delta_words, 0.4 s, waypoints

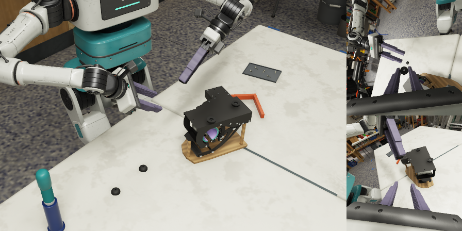R -46 778 1032, 59 64 50, 31 39 -87, 44. L 47 721 1078, -56 68 -46, 14 63 76, 28. Base. Camera 971, 1 63 78, 100 -2 0

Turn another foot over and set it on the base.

R left 18 down 57 near 53 tipnear 16 tipleft 19 L right 16 down 20 near 44 tipaway 16 tipright 20 close 3 B500500500
